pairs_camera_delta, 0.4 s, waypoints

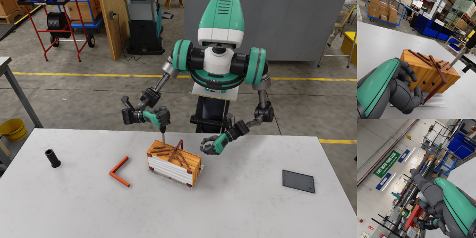R -23 -49 1028, 90 -43 11, 36 55 -75, 0, tips 67 95 79, 21 33 70, 5 30 61, -11 28 57, -27 36 68. L 109 133 1184, -85 18 49, 28 -63 73, 4, tips 18 -33 107, 18 -61 108, 6 -43 74, -10 -40 66, -21 -38 59. Base. Camera 1053, -1 -73 -69

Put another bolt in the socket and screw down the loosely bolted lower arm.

R: position x=+0 y=+1 z=+2 rotation rx=-0.1 ry=-0.2 rz=+0.2 thumb thumb_x=-3 thumb_y=+1 thumb_z=+0 index index_x=+0 index_y=+1 index_z=-6 middle middle_x=+0 middle_y=+3 middle_z=-4 ring ring_x=+0 ring_y=+2 ring_z=-4 little little_x=+0 little_y=+1 little_z=-3 | L: position x=+0 y=+0 z=+0 grip=-1 thumb thumb_x=+0 thumb_y=+0 thumb_z=+0 index index_x=+0 index_y=+1 index_z=+0 middle middle_x=+0 middle_y=+0 middle_z=+0 ring ring_x=+0 ring_y=+0 ring_z=-1 little little_x=+0 little_y=+0 little_z=+0 | base forward=+0 left=+0 turn_left=+0.0
